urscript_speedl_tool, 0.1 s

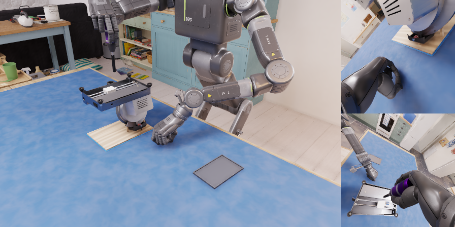R -205 236 959, 4 100 3, 42 1 -91, 28, tips 17 27 125, 24 70 125, 6 69 125, -10 43 56, -22 42 51. L -25 626 873, -3 100 -1, 93 3 35, 0, tips 18 -40 105, 20 -53 107, 7 -45 63, -10 -42 56, -22 -42 51. Base. Camera 621, 0 49 87, 100 0 0

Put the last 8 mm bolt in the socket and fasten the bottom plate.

speedl(in_tool([0.000, 0.000, 0.000, 0.00, 0.00, 0.00]), a=5) # right
rq_move(222) # right
set_thumb([0.000, 0.000, 0.000]) # right
set_index([0.000, 0.000, 0.000]) # right
set_middle([0.000, 0.000, 0.000]) # right
set_ring([0.000, 0.000, 0.000]) # right
set_little([0.000, 0.000, 0.000]) # right
speedl(in_tool([0.000, 0.000, -0.065, 0.00, 0.00, 0.00]), a=5) # left
rq_move(253) # left
set_thumb([0.000, 0.000, 0.000]) # left
set_index([0.000, 0.000, 0.000]) # left
set_middle([0.000, -0.002, 0.009]) # left
set_ring([-0.003, -0.003, 0.009]) # left
set_little([0.000, 0.000, 0.000]) # left
set_base([0.000, 0.000, 0.00])
